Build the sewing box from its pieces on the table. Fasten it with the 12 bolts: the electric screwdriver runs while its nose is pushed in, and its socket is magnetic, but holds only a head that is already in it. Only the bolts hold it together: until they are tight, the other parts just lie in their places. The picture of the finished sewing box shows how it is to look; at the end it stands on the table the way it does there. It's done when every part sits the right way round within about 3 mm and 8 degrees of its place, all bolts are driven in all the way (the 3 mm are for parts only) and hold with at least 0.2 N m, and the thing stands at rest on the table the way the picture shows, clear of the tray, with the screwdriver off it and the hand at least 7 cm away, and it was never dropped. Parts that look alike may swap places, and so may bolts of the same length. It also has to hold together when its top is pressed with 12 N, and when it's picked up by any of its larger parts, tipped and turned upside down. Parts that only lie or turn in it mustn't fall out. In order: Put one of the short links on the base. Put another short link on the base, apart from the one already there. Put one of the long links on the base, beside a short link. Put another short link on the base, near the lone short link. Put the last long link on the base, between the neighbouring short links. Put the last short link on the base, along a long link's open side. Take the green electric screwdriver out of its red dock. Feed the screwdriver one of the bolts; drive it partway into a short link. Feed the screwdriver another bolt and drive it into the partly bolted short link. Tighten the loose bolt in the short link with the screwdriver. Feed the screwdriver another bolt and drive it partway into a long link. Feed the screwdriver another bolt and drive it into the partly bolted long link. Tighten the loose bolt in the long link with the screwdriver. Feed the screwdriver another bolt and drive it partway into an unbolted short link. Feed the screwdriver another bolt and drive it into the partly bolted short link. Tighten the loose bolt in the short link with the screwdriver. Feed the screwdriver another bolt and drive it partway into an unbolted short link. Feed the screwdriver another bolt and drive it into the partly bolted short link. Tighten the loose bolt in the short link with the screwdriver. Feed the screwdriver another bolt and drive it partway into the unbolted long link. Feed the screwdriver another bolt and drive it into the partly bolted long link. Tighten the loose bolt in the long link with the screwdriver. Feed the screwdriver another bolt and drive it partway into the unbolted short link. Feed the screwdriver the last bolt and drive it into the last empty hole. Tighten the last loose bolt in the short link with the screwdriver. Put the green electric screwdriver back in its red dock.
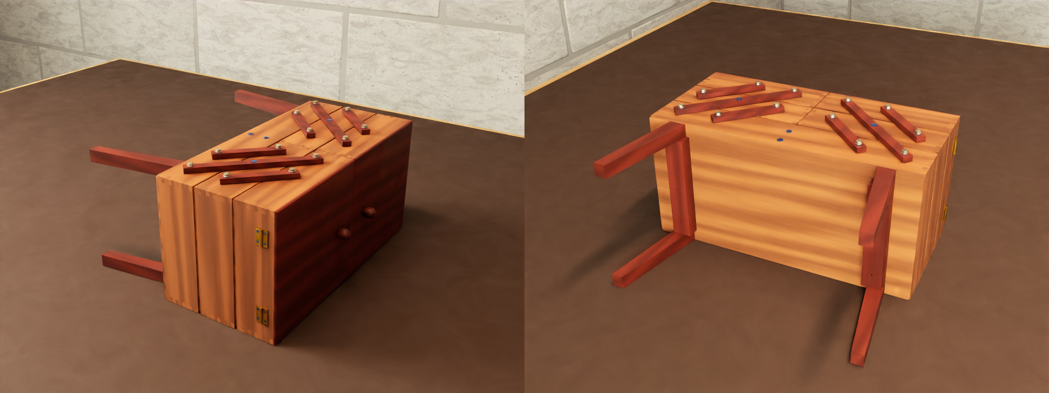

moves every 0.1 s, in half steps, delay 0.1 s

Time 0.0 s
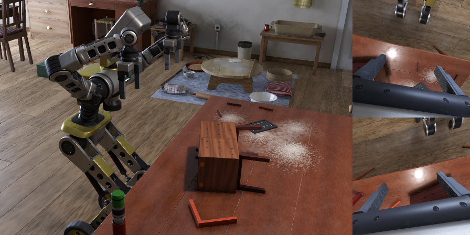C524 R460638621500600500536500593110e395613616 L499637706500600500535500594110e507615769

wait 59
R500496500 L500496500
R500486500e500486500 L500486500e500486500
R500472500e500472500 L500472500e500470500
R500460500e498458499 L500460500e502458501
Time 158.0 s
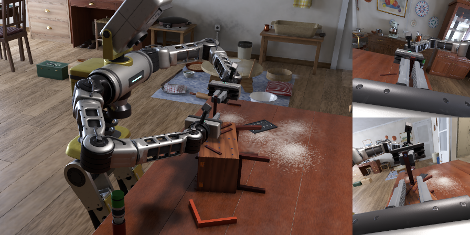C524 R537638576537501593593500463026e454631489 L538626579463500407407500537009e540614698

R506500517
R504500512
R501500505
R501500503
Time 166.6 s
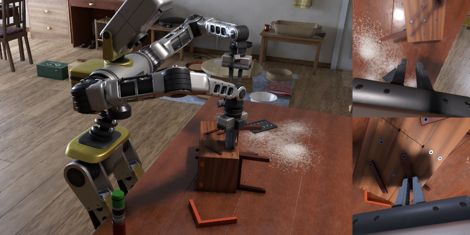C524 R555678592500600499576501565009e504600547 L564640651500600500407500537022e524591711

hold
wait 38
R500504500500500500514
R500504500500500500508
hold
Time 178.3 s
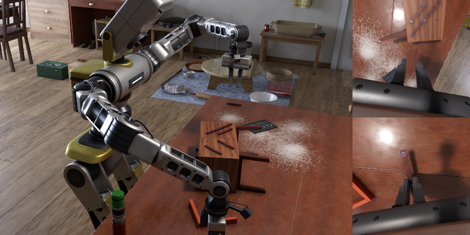C524 R535704494500600500492500400009e470617495 L564640651500600500407500537022e524591711

R517450592502522501500e518460513
R514450590502522501500
R509448587502522501500
R507448590500522500500
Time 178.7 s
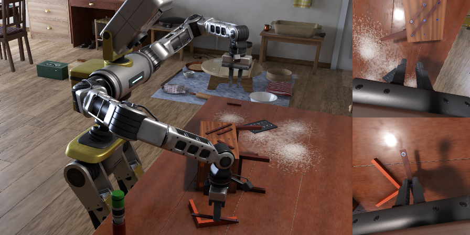C524 R537693513500600500476500403009e473609498 L564640651500600500407500537022e524591711

R509448594500522500500
R508450596501524503500
R508450596501524503500
R512448593500522500500e533462538
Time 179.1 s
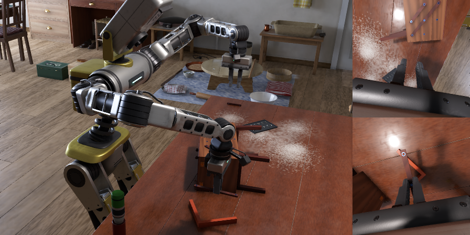C524 R539682534499600500459500409009e479602503 L564640651500600500407500537022e524591711

R516450591500522500500
R517458589500522500500
R515470593502522501500
R513482599502522501500
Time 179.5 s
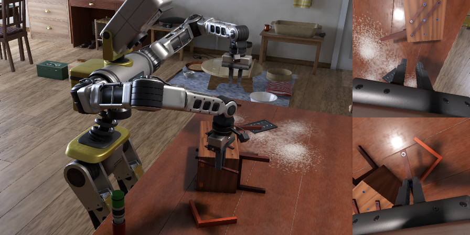C524 R542673553499600500445500416009e487595513 L564640651500600500407500537022e524591711

R513492603500522500500
R512498605500522500500
R513502603501522498500e540494573
R515506600501522498500
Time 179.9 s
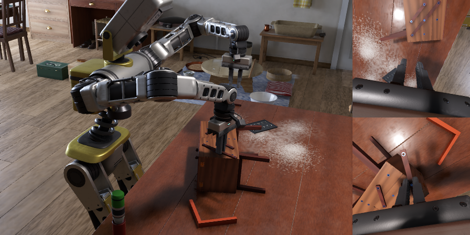C524 R545672576499600500432500427009e496594528 L564640651500600500407500537022e524591711

R513506587500520500500
R508504561500514500500
R504502533500508500500
R502502513
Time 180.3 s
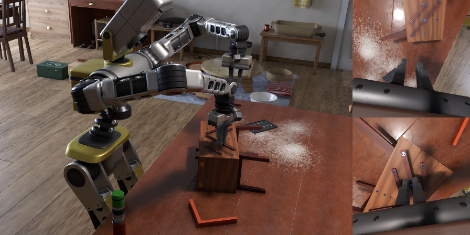C524 R546673590499600500424499435009e501595539 L564640651500600500407500537022e524591711

hold
R500500500
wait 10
R500506500
R498510499
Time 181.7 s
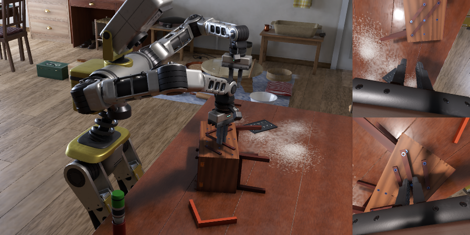C524 R547673590499600500424500435009e501595539 L564640651500600500407500537022e524591711

R499516497
R500520496501500498500
R501516498
R500508500
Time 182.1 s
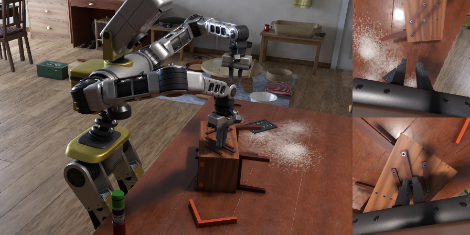C524 R546677589500600500424500435009e501597539 L564640651500600500407500537022e524591711

R500504500
R499504497
R499506497
hold
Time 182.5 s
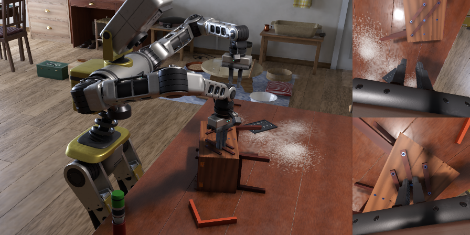C524 R546678589500600501424500435009e501597539 L564640651500600500407500537022e524591711

R500502500
R501502498
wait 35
R500502500500500500514
R500502500500500500508
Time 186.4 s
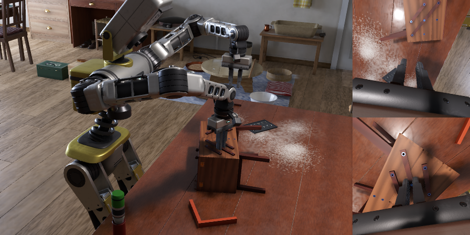C524 R546678589500600501424500435009e501597539 L564640651500600500407500537022e524591711

R500502500
hold
hold
R499498502
R499492502
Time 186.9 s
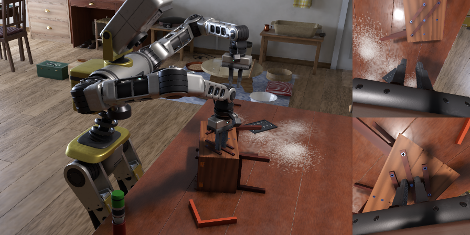C524 R546678589500600501424500435017e501597539 L564640651500600500407500537022e524591711

R498482503
R499468502
R499450502
R499438502
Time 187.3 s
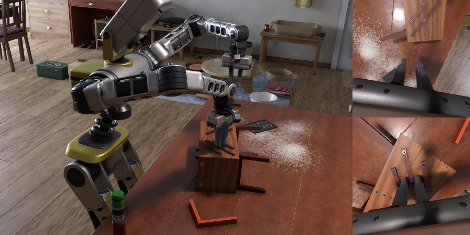C524 R546672590500600501424501435017e500594538 L564640651500600500407500537022e524591711

R501432503
R501440503499500502500
R500458500
R500478500
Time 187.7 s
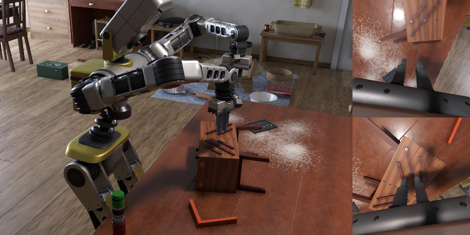C524 R546659590500600500424500435017e498589538 L564640651500600500407500537022e524591711

R500490500
hold
hold
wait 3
R499500497 L502500497 B499500495
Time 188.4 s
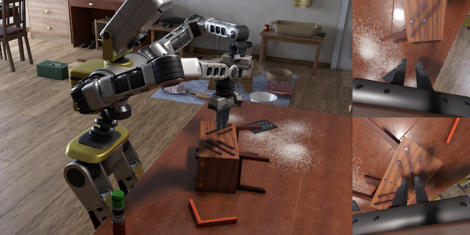C524 R546658590499600500424500435017e498588539 L564640651500600500407500537022e524591711

R498500492500502500500 L503500490500502500500 B498500487
R495500481500506500500 L503500479500506500500 B496500478
R492500474500508500500 L504500470500508500500 B495500470
R490500473500508500500 L506500466500506500500 B493500462
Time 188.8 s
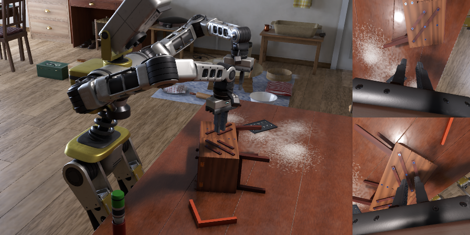C524 R542658581499600500418500442017e490588533 L565640640500600500411499546022e530590703

R490500473500506500500 L506500466500506500500 B492500454
R489500475500506500500 L503500467500508500500 B491501447
R489500475500508500500 L501500470500508500500 B490501441
R487500478500506500500 L500500472498506499500 B489501435
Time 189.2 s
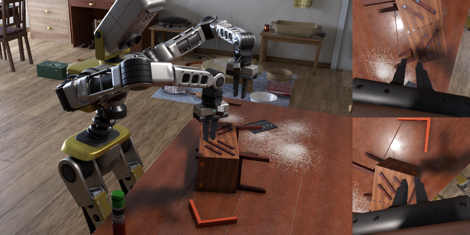C524 R529658563500600500408500460017e470587524 L564640616499600501422499563022e541587684

R486498480500506500500 L498500473498506499500 B488501430
R486500485 L496498475 B487501425
R489500487500504500500 L495498481500504500500 B486501422
R490500489500504500500 L495500485500504500500 B486501420
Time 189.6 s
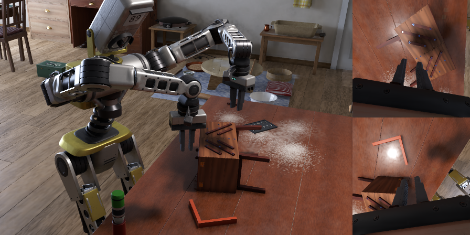C524 R507658544500600501401500485017e441586521 L555640587500600500441500581022e549586658

R491500492500504500500 L496500488500504500500 B486501418
R493500496 L496500491 B486501417
R497500498 L497500493 B486501417
B486501418
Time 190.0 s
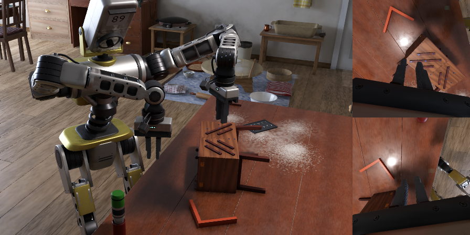C524 R480658533500600501401500512017e410586526 L537640561500600501464499593022e550586631

L502500501 B486501420
R503500502 L504500505 B487501423
R507500504 L507500509500498500500 B487501426
R511500504500498500500 L510500511 B488501431
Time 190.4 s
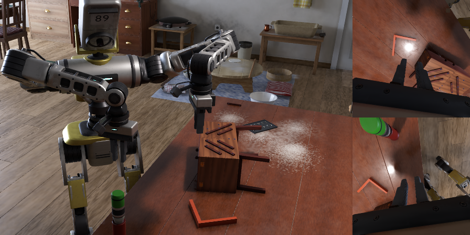C524 R455658529500600501406500534017e386586539 L517640544500600501486499599022e546586609

R514500504500496500500 L512500512500496500500 B489500436
R517500503500494500500 L515500514500496500500 B491500443
R520500502500494500500 L517500515500494500500 B491500449
R523500504500494500500 L521500515500494500500 B492501457
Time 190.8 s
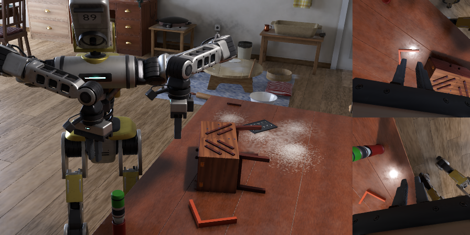C524 R439658530501600501412500547017e372587552 L503640536500600501501499600022e542587596

R526500504500494500500 L525500517500494500500 B494501464
R527500502499494502500 L526500518499494502500e517504526 B496500472
R527500502499494502500 L526502518500492500500 B497500481
R527500502500492500500 L525500520500492500500 B498500490
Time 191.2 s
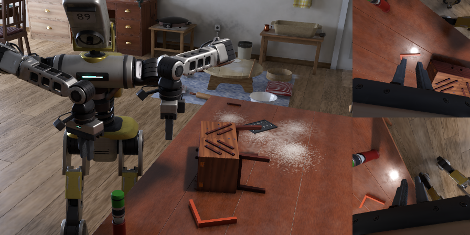C524 R435658532500600500414500551017e370587558 L499640535500600500505500600022e542588593

R530500504500492500500 L530500520500492500500 B497500498
R531500502500492500500 L530502520500492500500 B491500507
R530500504500492500500 L529500522500492500500 B480499517
R533498508500492500500 L530498527500492500500 B469499526
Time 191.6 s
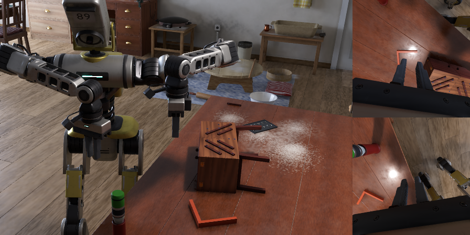C524 R444659536500600501410499544017e377589561 L507640544500600501497499600022e546592605

R533498511498492499500 L530496527500492500500 B459499534
R532498509498492499500 L529498526500492500500 B450499541
R528498507500492500500 L525500524500492500500 B443498547
R523498509500494500500 L521498524498494499500 B438497551
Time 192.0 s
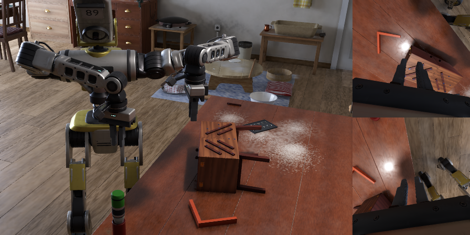C524 R461658562500600501404500527017e392590577 L522640581499600500479500598022e552596646

R518500509498496499500 L515500518500496500500 B435496554
R513500505498496499500 L509500512500496500500 B433496556
R510500503 L507498509 B434497556
R503500502 B436497553
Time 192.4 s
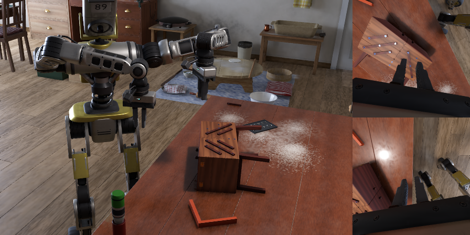C524 R474658599500600500400500508017e403591602 L530640630500600500461500592022e547599699

R497500498 L499500497 B440497550
R491500492500502500500 L493500489501502498500 B446497545
R487500490500504500500 L489500484501504498500 B454498539
R485502486500504500500e484490495 L490502478502504501500 B462499532
